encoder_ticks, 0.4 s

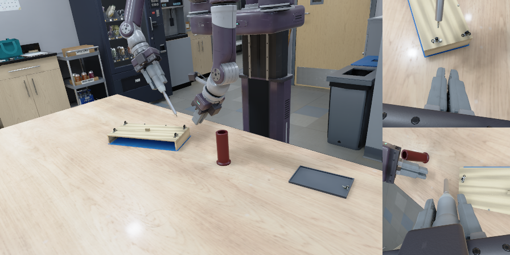R joints -1 30 59 68 60 41 -85, 438 -56 240, -1 57 -82, 54 -69 -49, 36. L joints 9 65 32 79 75 39 6, 410 107 124, -1 -62 -78, -100 3 -1, 7. Torso joints 890. Base. Camera 1031 804 487, -59 -70 -39, -73 67 -10
2038,2386,2720,2822,2734,2511,1083,36,2154,2786,2411,2943,2901,2495,2112,7,890,0,0,2048

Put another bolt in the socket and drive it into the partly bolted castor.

1928,2414,2605,2877,2540,2400,1369,0,2300,2760,2445,2976,2802,2446,2008,9,890,0,0,2048
